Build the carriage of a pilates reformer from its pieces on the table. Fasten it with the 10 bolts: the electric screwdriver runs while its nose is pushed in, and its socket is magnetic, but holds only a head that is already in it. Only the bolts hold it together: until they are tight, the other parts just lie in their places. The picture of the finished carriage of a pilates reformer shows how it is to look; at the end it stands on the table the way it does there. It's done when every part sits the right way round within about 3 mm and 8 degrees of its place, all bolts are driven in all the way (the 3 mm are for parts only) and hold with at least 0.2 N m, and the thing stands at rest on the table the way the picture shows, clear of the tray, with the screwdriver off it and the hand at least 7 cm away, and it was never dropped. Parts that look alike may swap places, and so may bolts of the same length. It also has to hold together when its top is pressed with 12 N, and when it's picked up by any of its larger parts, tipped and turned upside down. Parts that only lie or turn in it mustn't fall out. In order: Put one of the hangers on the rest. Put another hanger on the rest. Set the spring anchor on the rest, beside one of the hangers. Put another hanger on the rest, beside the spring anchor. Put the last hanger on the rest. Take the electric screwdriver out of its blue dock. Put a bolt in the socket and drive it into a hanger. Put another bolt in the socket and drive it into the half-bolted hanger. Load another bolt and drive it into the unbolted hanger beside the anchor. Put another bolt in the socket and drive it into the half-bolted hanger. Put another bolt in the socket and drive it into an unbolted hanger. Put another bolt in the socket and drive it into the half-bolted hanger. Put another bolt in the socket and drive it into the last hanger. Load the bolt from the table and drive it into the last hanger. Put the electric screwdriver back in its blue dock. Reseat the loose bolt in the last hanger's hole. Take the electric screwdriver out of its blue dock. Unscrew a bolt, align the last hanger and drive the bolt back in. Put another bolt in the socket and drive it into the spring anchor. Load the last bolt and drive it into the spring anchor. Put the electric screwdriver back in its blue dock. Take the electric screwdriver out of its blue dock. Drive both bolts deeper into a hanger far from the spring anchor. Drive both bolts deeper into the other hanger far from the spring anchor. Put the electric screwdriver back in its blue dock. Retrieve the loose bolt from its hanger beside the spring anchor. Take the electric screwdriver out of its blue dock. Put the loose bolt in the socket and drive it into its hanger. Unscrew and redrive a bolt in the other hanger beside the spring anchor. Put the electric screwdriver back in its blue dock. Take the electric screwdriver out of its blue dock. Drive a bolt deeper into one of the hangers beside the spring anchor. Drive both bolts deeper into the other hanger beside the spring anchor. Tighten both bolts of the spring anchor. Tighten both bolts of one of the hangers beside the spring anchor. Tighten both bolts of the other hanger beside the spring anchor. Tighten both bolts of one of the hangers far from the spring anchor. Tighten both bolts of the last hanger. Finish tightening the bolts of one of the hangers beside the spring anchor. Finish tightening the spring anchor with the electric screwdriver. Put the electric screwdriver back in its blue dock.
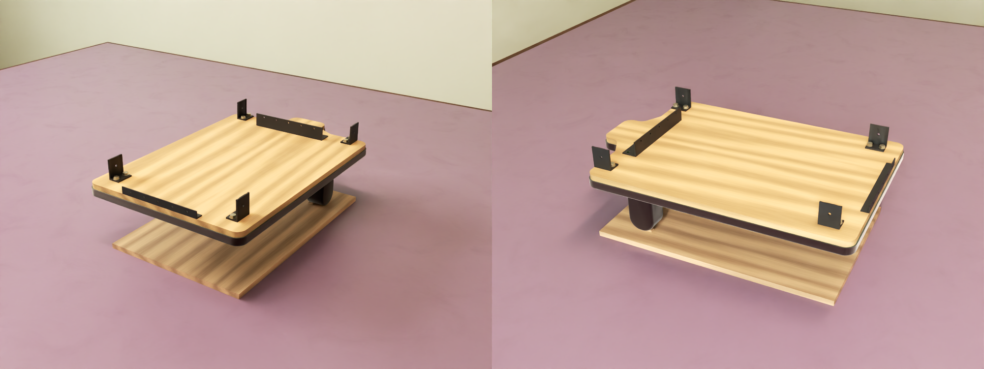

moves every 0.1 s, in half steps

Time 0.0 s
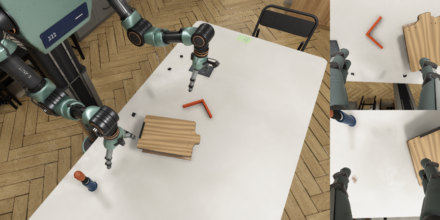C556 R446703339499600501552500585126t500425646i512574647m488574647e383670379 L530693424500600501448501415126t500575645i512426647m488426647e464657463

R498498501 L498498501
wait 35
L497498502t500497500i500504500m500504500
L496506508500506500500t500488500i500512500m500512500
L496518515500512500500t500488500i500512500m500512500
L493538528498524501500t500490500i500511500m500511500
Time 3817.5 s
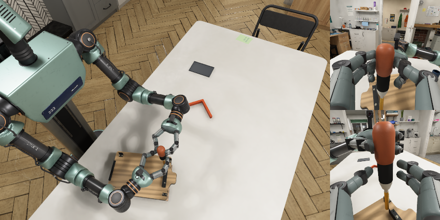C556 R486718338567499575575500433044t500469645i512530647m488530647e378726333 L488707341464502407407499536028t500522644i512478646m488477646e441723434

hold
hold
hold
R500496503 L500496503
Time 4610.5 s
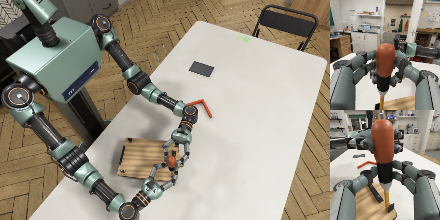C556 R496722327566504575575500434022t500480644i512519646m488520646e395712333 L499710330465496407407498536028t500523645i512479646m488478646e457710434

hold
hold
L497496502
hold
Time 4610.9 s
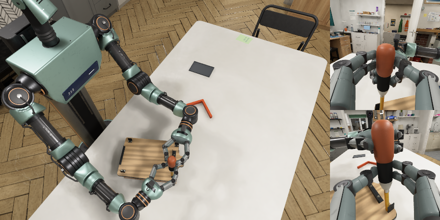C556 R496722327566503575575500434023t500480645i512519646m488520646e395712333 L499710330464496407407498536028t500523645i512479646m488478646e457710434

hold
Rt500530486i500474489m500475489
R500498503500496500500t500515495i500487496m500487496 L497496502500496500500
R498496501500490500500t500499500i500500501m500500501 L495496504500490500500
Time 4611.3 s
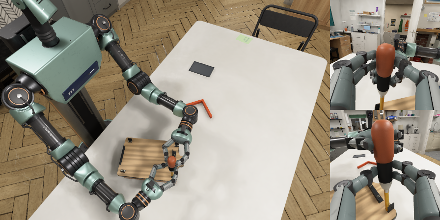C556 R496722327566503575576500434023t500480645i512520646m488520646e396711332 L499710330465496406406498535028t500523645i512479646m488478646e456711435

R500496503500488500500t500499500i500502500m500502500 L495494504500488500500
R498494504t500498500i500503500m500503500
Rt500497499i500504499m500504499 L498494504
R498494504t500492500i500509500m500508500 L498494504
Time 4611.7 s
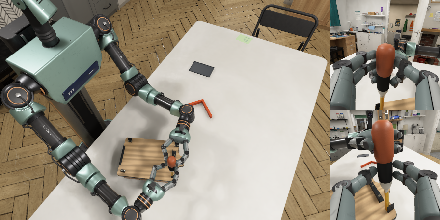C556 R496721327561503579579500439029t500477645i512523647m488523646e399707331 L498709330470497405405498530028t500523644i512479646m488478646e453714435

R498494504 L498492504
R498494504i500505500
R497494502 L497492502
R495492504 L495490504
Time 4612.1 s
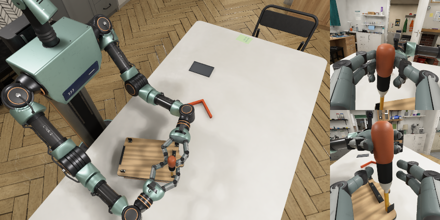C556 R496721327561503579579500439043t500470645i512530646m488529646e399707331 L498709330470497405405498530028t500523644i512479646m488478646e453714435

hold
R496492505 L498492504
R498492504500502500500 L500494503500502500500
R498492504500506500500 L501492502500506500500
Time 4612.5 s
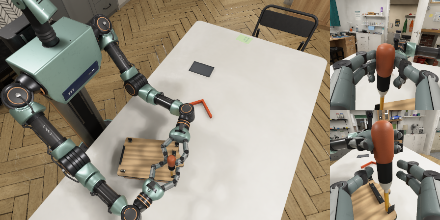C556 R496720327562503579579500438043t500469645i512530646m488529646e398708331 L498708331470497405405498530028t500523645i512479646m488478646e453714435

R497492502500508500500 L501490502500508500500
R495490504500508500500 L500488503500508500500
R495492504500506500500 L498490504500506500500
hold
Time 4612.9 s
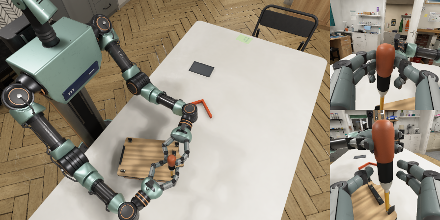C556 R496719327566504575575500434043t500469645i512530646m488529646e395712333 L498707330465497406406498535028t500523645i512479646m488478646e456711434

hold
hold
hold
hold
hold
hold
hold
hold
hold
hold
hold
hold
hold
hold
hold
hold
hold
hold
hold
hold
hold
hold
hold
hold
hold
hold
hold
hold
hold
hold
hold
hold
hold
hold
hold
hold
hold
hold
hold
hold
hold
hold
hold
hold
hold
hold
hold
Li500526489
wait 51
Lm500526489
hold
R498496504499502498500
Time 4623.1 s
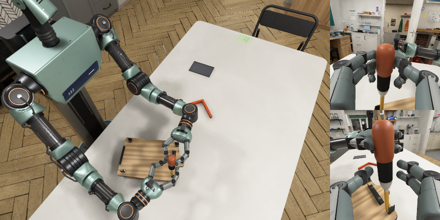C556 R496719327566503575575500434043t500469645i512530646m488529646e394712333 L498707331465497407407498535028t500523644i512478646m488478646e456711434

R501496504 L500496503
R505496504499500498500 L507496502
R512496503t500504500i500495500m500496500 L511498502
R515498504500500497500 L514498502
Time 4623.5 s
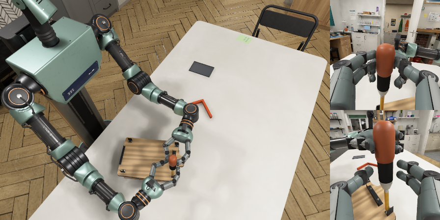C556 R497719327566503575575499434042t500470645i512529646m488529646e396712333 L500707330465497407407498535028t500523644i512478646m488478646e458709434

R515498504t500504500m500496500 L512498503
R507498502t500504500i500495500m500496500
Rt500504500i500496500m500496500 L500496503
Rt500504500i500495500m500496500
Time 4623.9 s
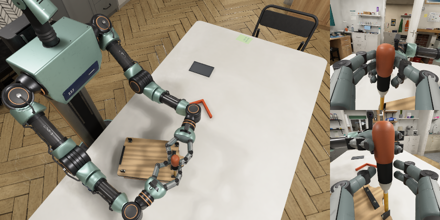C556 R499719327566502575575498434031t500475645i512523646m488524646e398710333 L502707330465497407407498535028t500523644i512478646m488478646e459708434

Rt500504500i500496500m500496500
Rt500504500i500499500m500496500
Rt500499500i500501500m500496500
Rt500507498i500494498m500495499
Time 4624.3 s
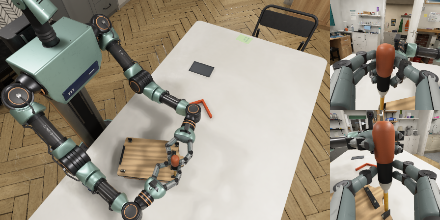C556 R499719327566502575575498434027t500478646i512522647m488521647e398710333 L502707330465497407407498535028t500523644i512478646m488478646e459708434

Rt500520492i500483494m500486495
Rt500531484i500475490m500477490
Rt500532483i500474489m500475489
Rt500532483i500473489m500474489
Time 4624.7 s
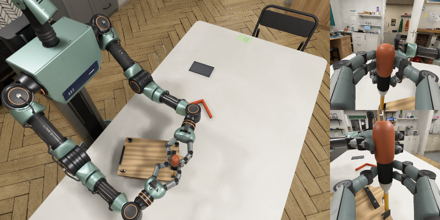C556 R499719327567502575575498433023t500480644i512520646m488520646e398710333 L502707330465497406406498535028t500523645i512478646m488478646e459708434

hold
hold
hold
hold
hold
hold
hold
hold
hold
hold
hold
hold
hold
hold
hold
hold
hold
hold
Rt500531484
hold
hold
hold
hold
hold
hold
hold
hold
Rm500474488
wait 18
R500496500 L498496501
R502498499 L500496500
R500498500i500474489 L500498500
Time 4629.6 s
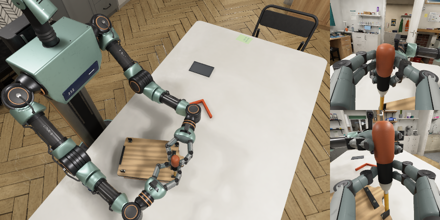C556 R500719327567502575575498434023t500480644i512520646m488519646e398709332 L502707330465497406406498535028t500523644i512478646m488478646e460707434

R497500502
R497500502 L498498504
R497500502 L498500504
R497502502 L498500504
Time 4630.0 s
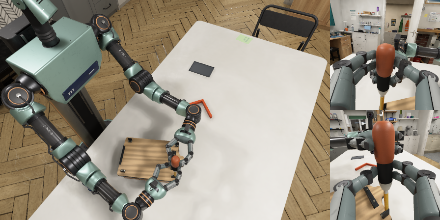C556 R500720327567502575575498433023t500480644i512520646m488519646e398709332 L502708330465497406407497535028t500523645i512478646m488478646e460707434

R497502502 L498502504
R495502504 L498502504
R495502504 L498502504
R497500502 L498500504
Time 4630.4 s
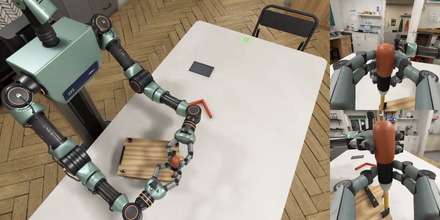C556 R500720327567502575575498433023t500480644i512520646m488519646e398709332 L502709330465497407407498535028t500523645i512478646m488478646e460707434

R497502502 L498502504
R498506501 L500506503
R498508501 L500510503
R498510501 L498512501
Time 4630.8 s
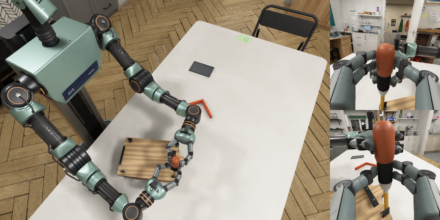C556 R500721327566502575575498434023t500480644i512520646m488519646e399708332 L502709330465496407406498535028t500523645i512478646m488478646e460707434

R498510501 L497512502
R499508498498500501500
R498506497 L500506503
R497500500 L498502501
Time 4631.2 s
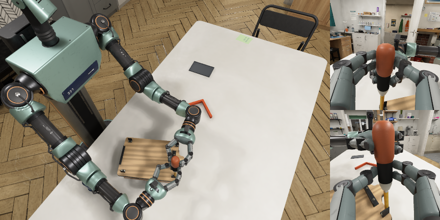C556 R500722327566502575575498434022t500480644i512520646m488520646e400708332 L502710330465496406406498535028t500523645i512479646m488478646e460706434

R497496500 L498496501
R498494501 L497494502
hold
hold
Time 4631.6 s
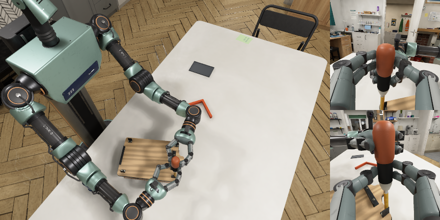C556 R500722327566503575575498434023t500480644i512520646m488520646e399708332 L502710330465497406406497535028t500523645i512479646m488478646e460707434

hold
hold
hold
hold
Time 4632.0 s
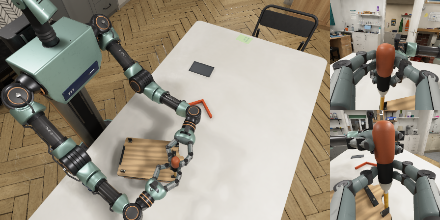C556 R500722327566503575575498434023t500480644i512520646m488520646e399708332 L502710330465497406406498535028t500523645i512479646m488478646e460707434

hold
hold
R498496501500496500500t500518493i500485495m500485494 L497496502500498500500
R500496500500490500500t500502500i500498500m500498500 L495494504500492500500
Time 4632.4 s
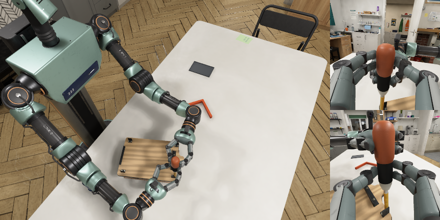C556 R500722327566503575575498434023t500480644i512520646m488520646e400708332 L502710330465497406406497535028t500523645i512479646m488478646e460707434

R500494503500488500500t500499500i500501500m500501500 L496492505499488498500
R498492504t500498499i500503500m500503500
Rt500498499i500504500m500504500
Rt500494500i500508500m500508500 L497492502498500501500
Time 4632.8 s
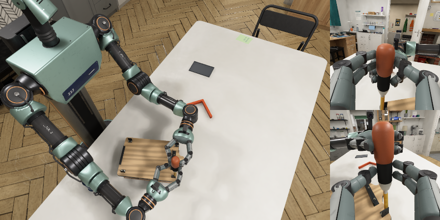C556 R500721327562502579579498438029t500476645i512522647m488522646e403702330 L502709330470497405405498530028t500523644i512478646m488478646e456711435

R495494504t500492500
Rt500494501m500506500 L498492504
R496494505i500503500 L498490504
R496494505
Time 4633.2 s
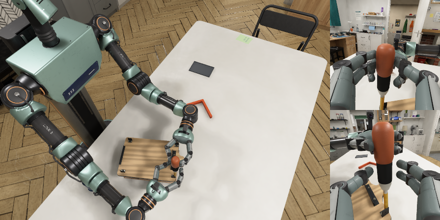C556 R500721326562502579579499438043t500469645i512529647m488529646e403702330 L502709330470496405405497530028t500523644i512478646m488478646e456711435

R496492505 L498490504
R496492505 L497492502
R498492504 L498492501500502500500
R498492504500504500500 L498492501500504500500
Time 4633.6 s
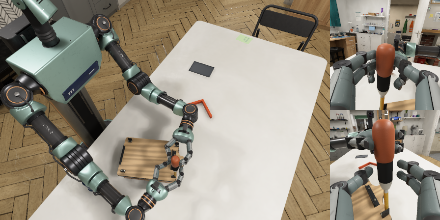C556 R500720327562503579579499438044t500469646i512530647m488530646e403703330 L502708330470496405405498530028t500523644i512478646m488478646e456711435

R497490502500508500500 L500490503500508500500
R495492504500510500500 L498490504500508500500
R495492504499508498500 L498492504500506500500
L498494504
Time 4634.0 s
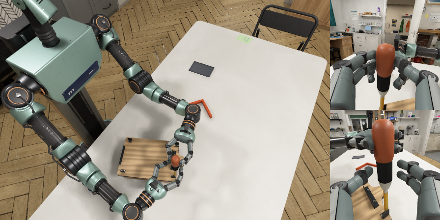C556 R500719327566503575575498434044t500469646i512530647m488530646e399709332 L502707330465496406406497535028t500523644i512478646m488478646e459708434

hold
hold
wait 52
R497496502501500502500
L495496504
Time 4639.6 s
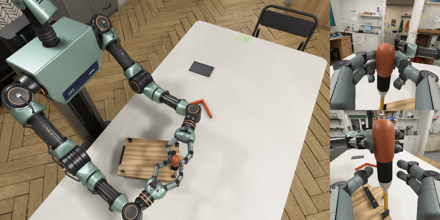C556 R500719327566503575575498434044t500469646i512530647m488530646e398709332 L502706330465496406406497535028t500523644i512478646m488478646e460707434

R491496504 L491498504
R483496507500498503500t500505500i500495500m500495500 L485498506
R479498508 L482498506
R482498506500500500500t500505500i500495500 L482496506499502498500
